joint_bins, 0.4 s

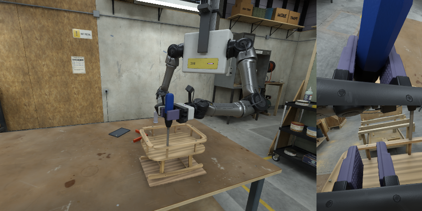R joints -4 18 -29 102 130 -24 65, 428 -42 272, 60 78 17, 79 -61 0, 22. L joints 31 19 -47 86 -36 -15 -110, 651 46 336, 88 -47 -1, -47 -88 0, 32. Torso joints 540. Base. Camera 1154 319 519, -82 -51 -25, -54 84 3

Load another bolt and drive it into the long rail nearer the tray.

134 142 123 132 116 114 103 77 145 138 112 149 151 93 123 54 128 128 128 128
